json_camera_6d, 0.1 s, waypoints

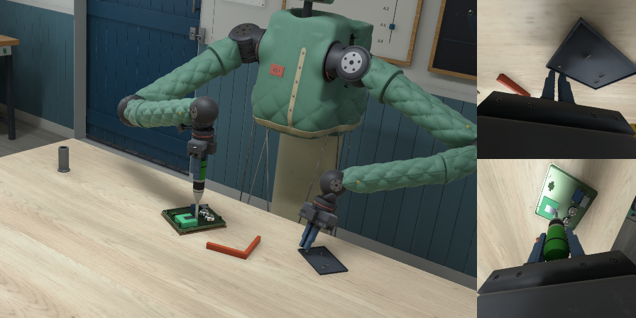R -123 47 1873, -9 93 35, 37 -29 88, 36. L 207 265 1828, -41 91 5, 64 33 -70, 8. Base. Camera 898, 9 -93 -35
{"right": {"position": [-0.123, 0.047, 1.873], "rotation": [-0.924, -0.211, 0.318, 0.371, -0.295, 0.881], "gripper": 0.036}, "left": {"position": [0.207, 0.265, 1.828], "rotation": [0.652, 0.250, 0.716, 0.638, 0.329, -0.696], "gripper": 0.008}, "base": [0.000, 0.000, 0.000]}

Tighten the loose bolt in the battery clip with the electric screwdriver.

{"right": {"position": [-0.122, 0.047, 1.873], "rotation": [-0.742, -0.299, 0.600, 0.664, -0.206, 0.719], "gripper": 0.026}, "left": {"position": [0.207, 0.265, 1.828], "rotation": [0.652, 0.250, 0.716, 0.638, 0.329, -0.696], "gripper": 0.009}, "base": [0.000, 0.000, 0.000]}
